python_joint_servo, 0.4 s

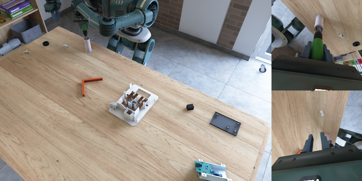R joints 115 76 -92 125 -72 104 127, 329 -310 266, -1 1 -100, -97 -26 1, 24. L joints 95 -10 -86 97 -73 75 147, 222 -182 201, -26 -22 -94, 64 -77 0, 35. Torso joints 340. Base. Camera 1104 867 1027, -55 -38 -75, -57 82 0
right.servo_j([2.007, 1.330, -1.607, 2.187, -1.249, 1.823, 2.210])
right.gripper.move(0.024)
left.servo_j([1.666, -0.179, -1.506, 1.700, -1.281, 1.313, 2.558])
left.gripper.move(0.035)
torso.move(0.340)
base.move(0.000, 0.000, 0.000)

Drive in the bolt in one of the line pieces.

right.servo_j([2.006, 1.327, -1.607, 2.187, -1.250, 1.822, 2.213])
left.servo_j([1.757, -0.135, -1.358, 1.699, -1.180, 1.432, 2.593])
left.gripper.move(0.000)
